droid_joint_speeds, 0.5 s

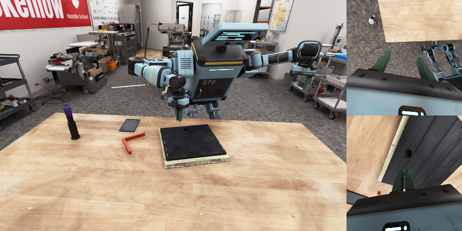R joints -38 106 65 124 -93 76 -81, 443 -347 109, 14 3 -99, 75 65 13, 6. L joints 155 69 -105 112 -73 102 13, 440 371 258, 0 0 -100, -50 -86 0, 71. Torso joints 350. Base. Camera 1292 -552 594, -87 17 -47, 19 98 1

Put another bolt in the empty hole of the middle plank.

[0.01, 0.67, -0.04, 0.00, -0.42, -0.13, 0.16, 1.00, 0.05, -0.01, 0.03, -0.02, 0.03, 0.05, 0.00, 0.35, -0.023, 0.000, 0.000, 0.000]
